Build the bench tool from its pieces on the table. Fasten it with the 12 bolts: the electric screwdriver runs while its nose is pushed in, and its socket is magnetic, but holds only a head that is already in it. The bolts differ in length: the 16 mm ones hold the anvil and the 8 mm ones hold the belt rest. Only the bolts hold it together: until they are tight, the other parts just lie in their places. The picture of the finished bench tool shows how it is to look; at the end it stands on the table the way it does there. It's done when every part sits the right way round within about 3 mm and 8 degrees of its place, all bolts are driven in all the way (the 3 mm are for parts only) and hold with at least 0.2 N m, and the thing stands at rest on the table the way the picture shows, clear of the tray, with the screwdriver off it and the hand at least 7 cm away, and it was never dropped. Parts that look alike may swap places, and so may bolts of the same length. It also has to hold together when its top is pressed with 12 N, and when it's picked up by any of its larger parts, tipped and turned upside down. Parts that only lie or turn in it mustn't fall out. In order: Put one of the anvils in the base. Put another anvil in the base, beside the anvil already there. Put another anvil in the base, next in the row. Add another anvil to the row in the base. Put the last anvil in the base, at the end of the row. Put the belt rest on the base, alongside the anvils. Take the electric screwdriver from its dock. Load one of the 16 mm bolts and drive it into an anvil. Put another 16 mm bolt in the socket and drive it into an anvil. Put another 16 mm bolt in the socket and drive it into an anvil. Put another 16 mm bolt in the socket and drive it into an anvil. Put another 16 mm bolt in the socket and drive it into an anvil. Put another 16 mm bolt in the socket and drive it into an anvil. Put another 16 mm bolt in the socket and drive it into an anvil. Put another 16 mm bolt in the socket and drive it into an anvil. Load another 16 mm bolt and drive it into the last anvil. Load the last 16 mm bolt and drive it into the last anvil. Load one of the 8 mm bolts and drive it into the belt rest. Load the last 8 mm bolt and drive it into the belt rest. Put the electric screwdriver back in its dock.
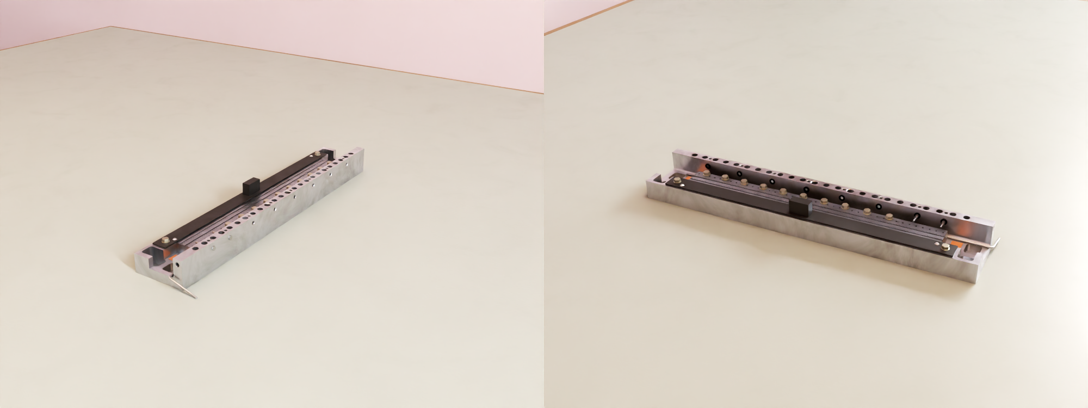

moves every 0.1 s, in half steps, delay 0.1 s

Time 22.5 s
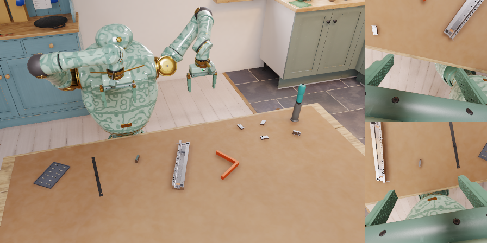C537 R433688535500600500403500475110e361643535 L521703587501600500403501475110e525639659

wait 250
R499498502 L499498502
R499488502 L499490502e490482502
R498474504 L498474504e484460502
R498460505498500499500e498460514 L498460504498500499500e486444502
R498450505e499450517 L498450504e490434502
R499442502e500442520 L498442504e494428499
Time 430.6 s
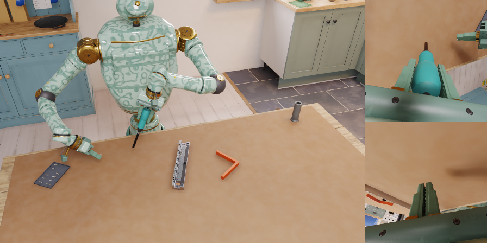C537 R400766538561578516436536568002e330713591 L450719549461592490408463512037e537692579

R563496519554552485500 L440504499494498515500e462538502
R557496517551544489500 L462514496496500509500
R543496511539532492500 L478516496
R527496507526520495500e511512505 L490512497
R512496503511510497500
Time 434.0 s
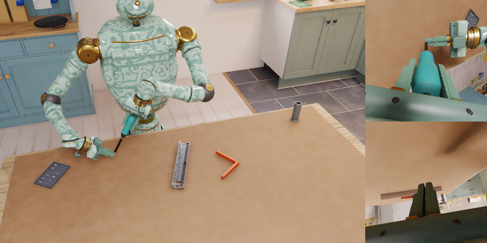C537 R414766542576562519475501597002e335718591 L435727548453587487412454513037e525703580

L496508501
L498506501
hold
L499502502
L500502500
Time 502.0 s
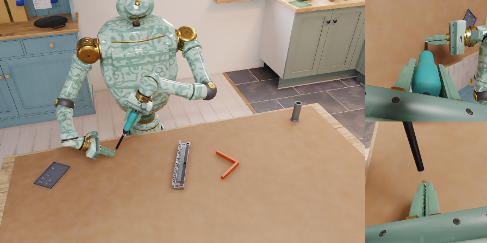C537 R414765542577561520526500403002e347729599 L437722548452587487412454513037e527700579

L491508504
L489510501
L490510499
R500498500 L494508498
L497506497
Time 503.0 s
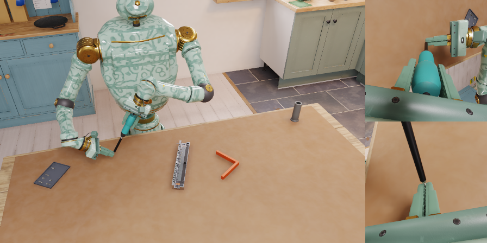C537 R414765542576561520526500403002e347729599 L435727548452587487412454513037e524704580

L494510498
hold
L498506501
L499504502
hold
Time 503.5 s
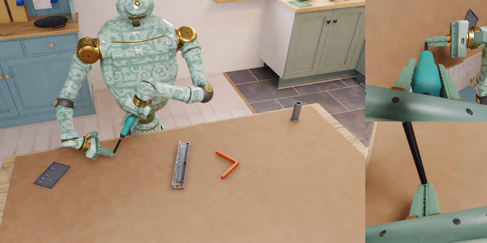C537 R414765542576562520526500403002e347729599 L434728547452587487412453513037e523705581

hold
L498502499
L496502499
L496502501
L499500502
L503498503
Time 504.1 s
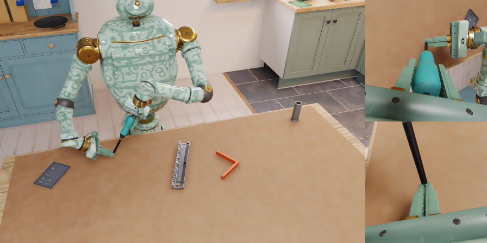C537 R414765542576562520526500403002e347729599 L434728547452587487412454513037e523705581

L503496503
L503496503
hold
hold
hold
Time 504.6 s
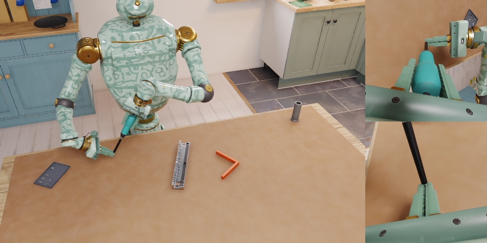C537 R414765542577561520526500403002e347729599 L434727548452587487413453513037e524704581

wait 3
L502498501
L502496501
hold
hold
L501496502
hold
hold
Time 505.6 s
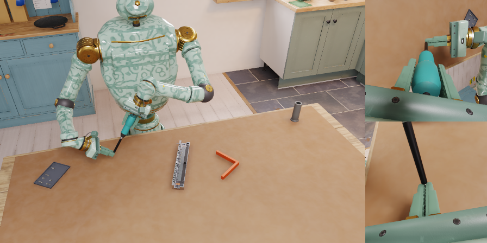C537 R414764542577561520526500403002e347729599 L435727548452587487413453513037e524704581

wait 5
L500498500
R499500502499500502514
R499500502500500500509
L501498502
hold
R498496499 L501496502
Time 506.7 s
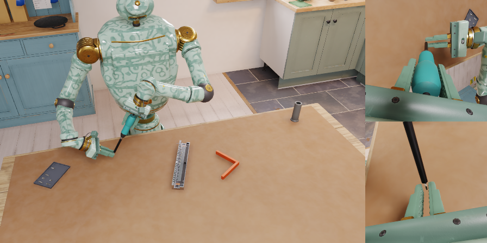C537 R414765542577561520526500403011e347729599 L435727547452587487412454513037e524704580

R490490499 L507486504
R476486498501500502500 L517476505
R458486493502504509500 L535472501501500496500
R439490488504508518504e464476495 L556476492503500490500
R414496488508514531500 L580484480505500483500
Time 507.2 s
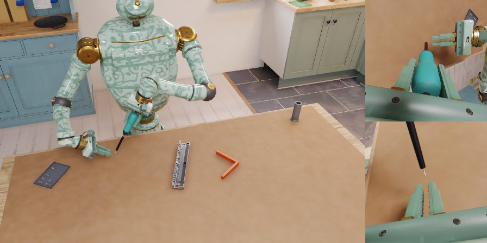C537 R409762541575563520524501403011e343727598 L439723548453588488412455513037e527701580

R398502487510520542500 L593492471506500477500
R392502488509524544500e446448500 L598494466507500475500e538454498
R395502491507524543500 L597494463507500475500
R392506492505526543500 L597494463507500475500
R390508492503528542500e463456509 L598496466507500475500
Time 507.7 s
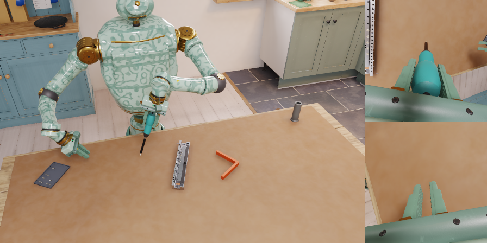C537 R382762537552584513503514401015e329714598 L462721540472596493404473511037e538689579

R389508491503528544500 L596496467505500474500
R392508492501528544500e475466508 L591498468505500474500
R393506490497530543500 L591500468506498477500
R402506488494528540500 L578508473505500481500e508492502
R418516491493524533500 L545522485501500488500
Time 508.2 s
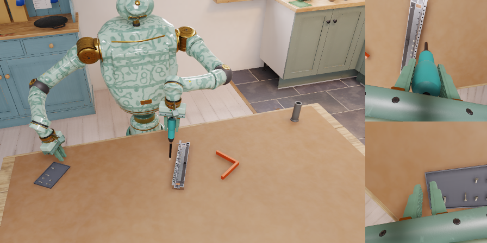C537 R353765535518598504471510405015e321704601 L488721531495600499401495509037e544679579

R439526494496518524500 L516530496
R469528498 L502524501501500498500
R494522500499502504500 L500514500
hold
L499500502
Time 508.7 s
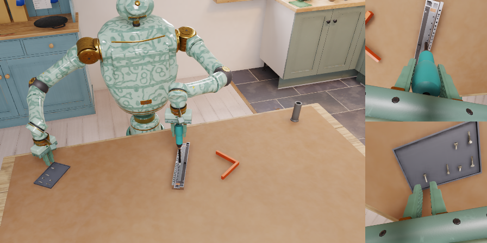C537 R340770533501600500458500409015e320704602 L494727529500600500400500510037e544683580

R499500502
hold
R500500500
hold
hold
hold
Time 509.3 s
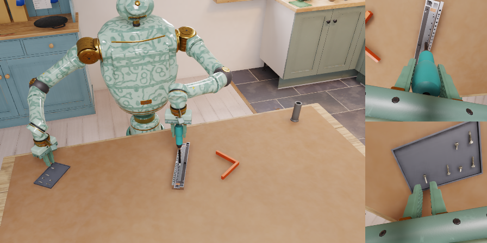C537 R340771533500600500457500409015e321704602 L493728529500600500400500510037e544683580

hold
hold
hold
hold
hold
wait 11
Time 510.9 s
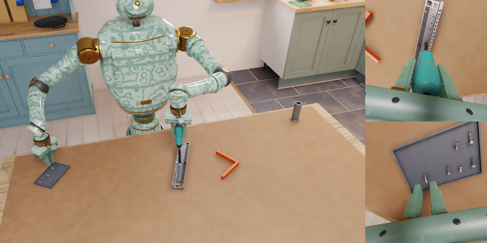C537 R340771533500600500458500409015e321704602 L493728529500600500400500510037e544683580

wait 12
L498498499
L494500498
L494502498
L496500499
L498500499
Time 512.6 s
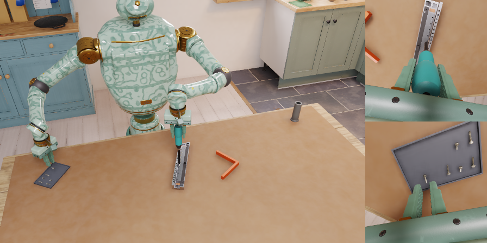C537 R340771533500600500458500409015e321704602 L493728529500600500400500509037e543683580

L500500500
L500502500
hold
L499500502
L501502502
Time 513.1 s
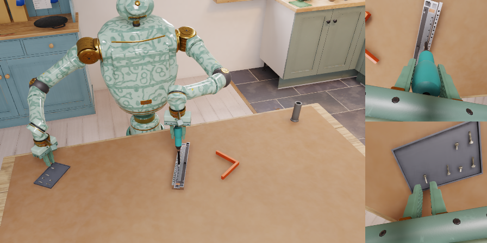C537 R340771533500600500458500409015e321704602 L492729528500600500400500510037e543684580

L502504501
L500504500
L499506502
L499506502
hold
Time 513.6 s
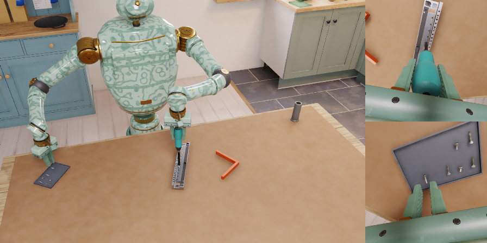C537 R340771533500600500458500409015e321704602 L493731528500600500400500510037e543685580

hold
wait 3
R499500502500500500497 L500498500
R500504500e506510502 L502504501
R500510500 L502508501
R500516500 L502510501
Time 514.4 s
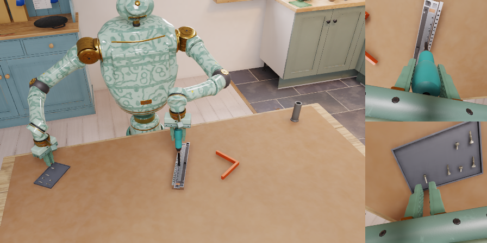C537 R340771533500600500457500409012e321705602 L493732528500600500400500510037e543686580

R500522500 L502514501
R500522500500498500500 L499512502
R500518500
R500512500
R500508500
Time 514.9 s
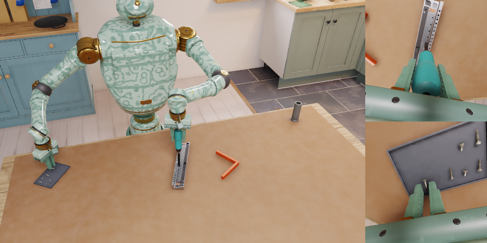C537 R340776533500600500458500409012e323708602 L492733528500600500400500509037e542687580

R500506500
L499508502
hold
R498502499500500500503
R498502499500500500503
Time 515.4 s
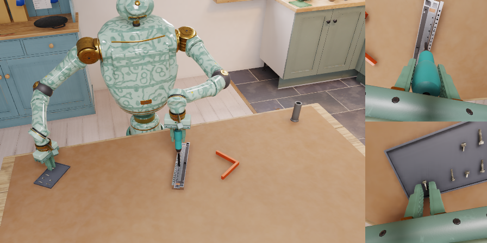C537 R340778533501600500458500409012e324709602 L492734528501600500400501509037e542687580

R499502502500500500495 L501510502
hold
hold
L500510500
hold
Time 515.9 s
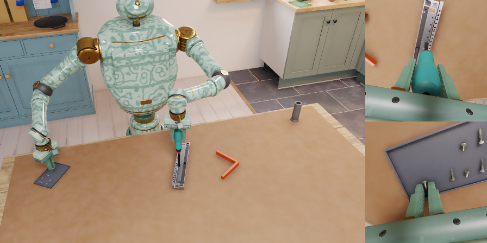C537 R339778533501600500458500409009e324709603 L493734529500600500400500509037e543687581

L501510502
R500502500500500500503
R500502500500500500503
R500502500500500500496
hold
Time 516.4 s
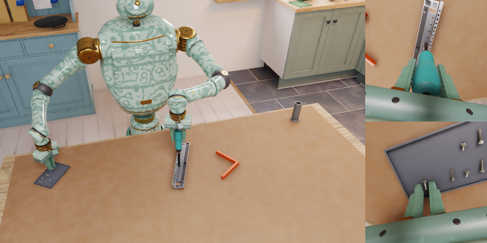C537 R339778533501600500458500409012e324709603 L493734529500600500400500509037e543687581

hold
R500502500502500501497
L500508500
R500502500500500500500
L499510502
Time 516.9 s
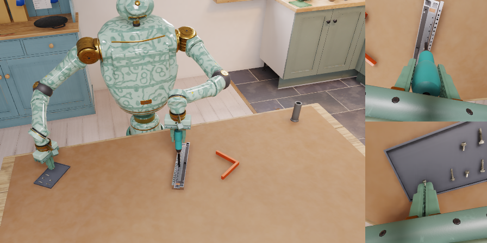C537 R339778533500600500458500409002e324709602 L493734528500600500400500509037e542687581

hold
hold
L502510501
hold
hold
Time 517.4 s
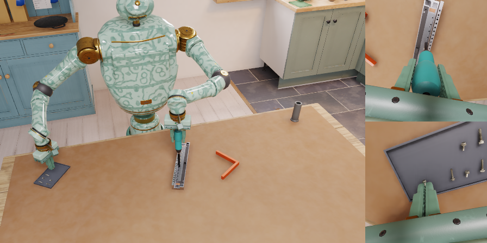C537 R339778533500600500458500409002e324709602 L493734528500600500400500510037e542687581

L499508502
L499510502
hold
hold
hold
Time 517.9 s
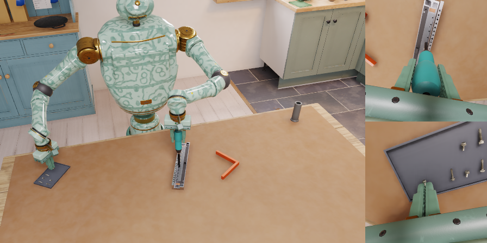C537 R339778533500600500458500409002e324709602 L492735528500600500400500509037e542687581

L500510500
hold
hold
hold
hold
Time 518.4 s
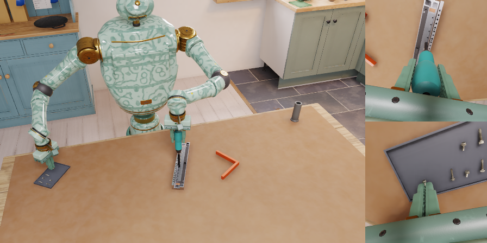C537 R339778533500600500458500409002e324709602 L492735528500600500400500509037e542687580

hold
hold
hold
hold
hold
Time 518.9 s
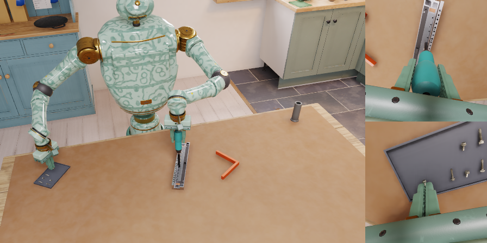C537 R339778533500600500458500409002e324709602 L492735528500600500400500509037e542687580

hold
hold
hold
hold
hold
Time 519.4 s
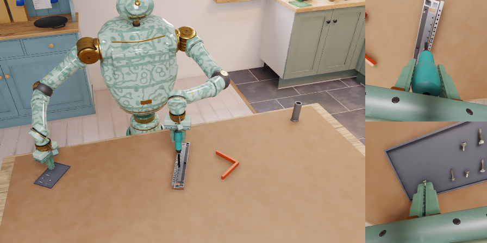C537 R339778533500600500458500409002e324709602 L492735528500600500400500509037e542687580

hold
hold
hold
hold
hold
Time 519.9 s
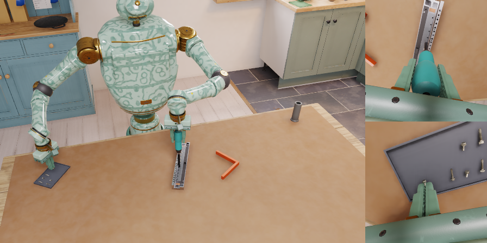C537 R339778533500600500458500409002e324709602 L492735528500600500400500509037e542687580

hold
hold
hold
hold
hold
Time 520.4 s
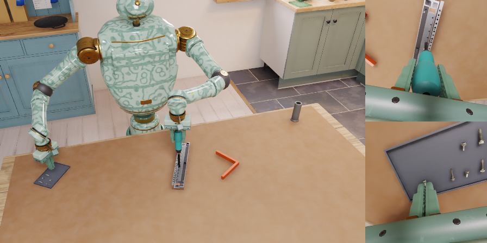C537 R339778533500600500458500409002e324709602 L492735528500600500400500509037e542687580

hold
hold
hold
hold
hold
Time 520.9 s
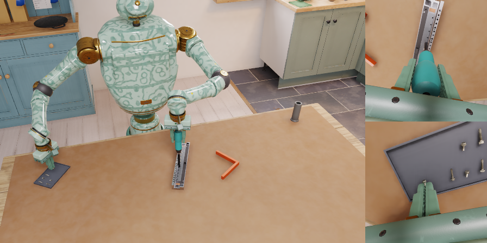C537 R339778533500600500458500409002e324709602 L492735528500600500400500509037e542687580

hold
hold
hold
hold
hold
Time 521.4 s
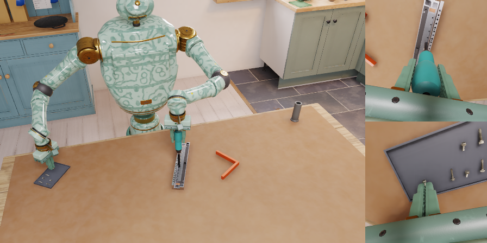C537 R339778533500600500458500409002e324709602 L492735528500600500400500509037e542687580

hold
hold
hold
hold
hold
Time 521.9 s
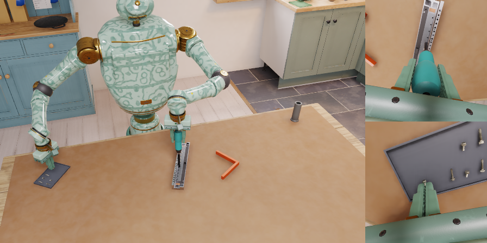C537 R339778533500600500458500409002e324709602 L492735528500600500400500509037e542687580

hold
hold
hold
hold
hold
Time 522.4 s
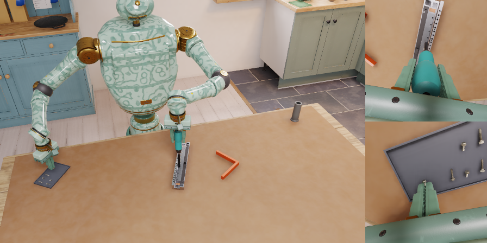C537 R339778533500600500458500409002e324709602 L492735528500600500400500509037e542687580

R500498500
R500484500 L499504502
R502468501 L501498502
R508454500501498498500 L501490502
R524452502502494492500e486478496 L501478502
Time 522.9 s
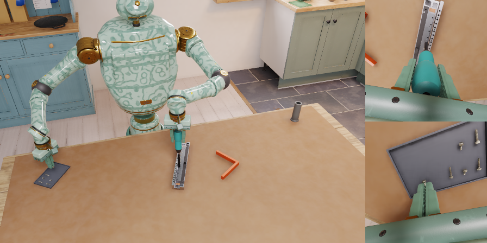C537 R340775533500600500458500409002e322707603 L492734528501600500400501509037e542687580

R558466507506484479500 L497454503
R588482511506476469500 L481438509498500506500
R603492511505474464500e517524490 L442450524496500515500
R606496514504472462500 L410468536494500523500e490514497
R608498514502472461500 L394480540492500529500
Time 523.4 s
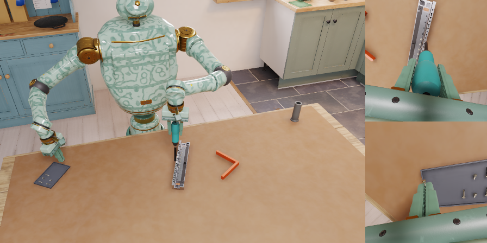C537 R357767535520598505474510404002e322706600 L487724531495600498401495509037e543681579

R608500514500474461500 L392486540492500529500
R607498516499476458500e539546500 L392488540492500529500
R607496516497476458500 L394490540494500531500
R608494514494476459500 L399488539494500531500
R608496514492478459500e553548502 L405492537492500529500e463552507
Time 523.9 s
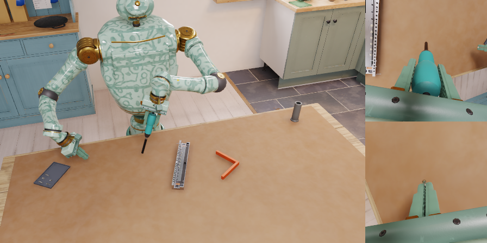C537 R385766539551585514503514401002e331717599 L458720541469595492405470511037e537690578

R606496514490480458500 L416502529494500523500
R598498513491482463500 L431510519495500517500
R574498509491486471500 L459514508
R548500505495492480500e536524503 L483514502
R522498502 L496508499
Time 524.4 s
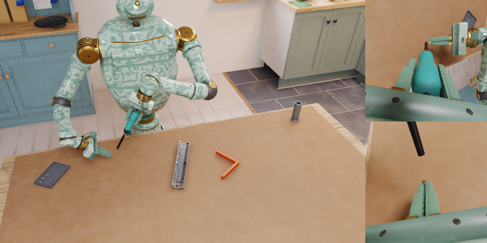C537 R411766542574564520524502403002e345728599 L438721547452587487412454512037e527700579

R506498502499500498500
hold
hold
hold
hold
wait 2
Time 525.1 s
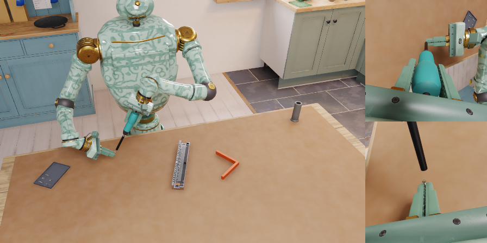C537 R414766542576561520525500403002e347729599 L438723547452587487412454512037e527701580

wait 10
L498504501
L494512500
L489514503
L488512505
L493508504
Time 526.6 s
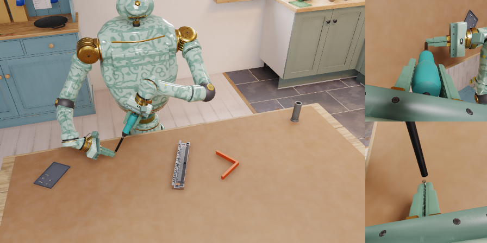C537 R414766542576561520525500403002e347729599 L436726547452587487412454512037e526703580

L497506503
L498504501
L496504499
L496506499
L494508500
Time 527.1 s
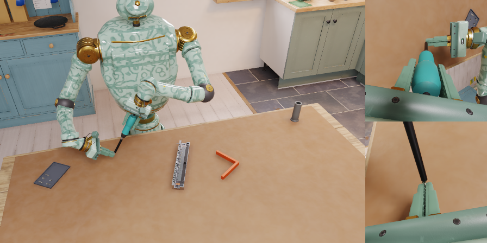C537 R414766542576562520525500403002e347729599 L435727548452587488412454512037e525704581

R502494501 L494508500
L494506500
L495506503
hold
L500504500
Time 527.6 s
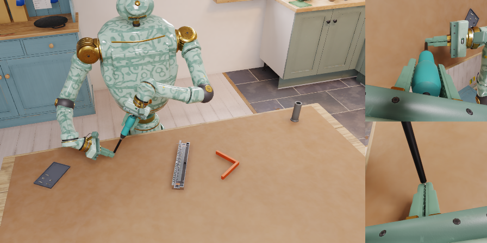C537 R414766542576562520525500403002e347729599 L434728548452587487412454512037e524705581

hold
L501504498
L499504498
hold
L496502501
